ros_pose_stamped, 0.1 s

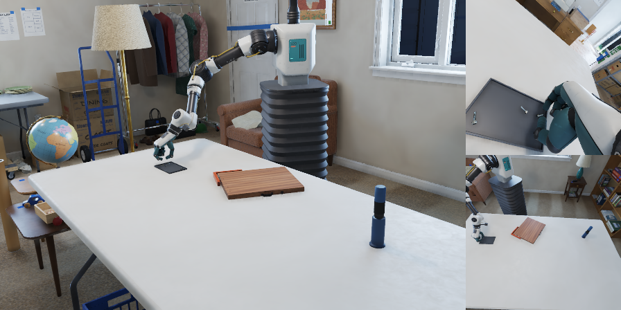R 192 -694 29, 1 -3 -100, 36 -93 3, 5, tips 18 33 106, 18 62 108, 6 43 75, -10 40 66, -21 39 60. Base. Camera 2346 -584 692, -95 10 -29, 12 99 -4
pose: {position: {x: 0.1920, y: -0.6939, z: 0.0294}, orientation: {x: 0.983, y: 0.183, z: 0.004, w: 0.017}}
gripper: {position: 0.0048}
thumb: {thumb_x: 0.0177, thumb_y: 0.0327, thumb_z: 0.1058}
index: {index_x: 0.0180, index_y: 0.0616, index_z: 0.1077}
middle: {middle_x: 0.0065, middle_y: 0.0435, middle_z: 0.0747}
ring: {ring_x: -0.0098, ring_y: 0.0399, ring_z: 0.0657}
little: {little_x: -0.0213, little_y: 0.0390, little_z: 0.0597}
base: {forward: 0.0000, left: 0.0000, turn_left: 0.000}

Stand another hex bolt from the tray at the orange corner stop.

pose: {position: {x: 0.2095, y: -0.6874, z: 0.0173}, orientation: {x: 0.977, y: 0.213, z: 0.003, w: 0.020}}
gripper: {position: 0.0046}
thumb: {thumb_x: 0.0178, thumb_y: 0.0333, thumb_z: 0.1059}
index: {index_x: 0.0180, index_y: 0.0618, index_z: 0.1077}
middle: {middle_x: 0.0066, middle_y: 0.0433, middle_z: 0.0745}
ring: {ring_x: -0.0099, ring_y: 0.0400, ring_z: 0.0657}
little: {little_x: -0.0211, little_y: 0.0388, little_z: 0.0590}
base: {forward: -0.0002, left: -0.0001, turn_left: 0.000}
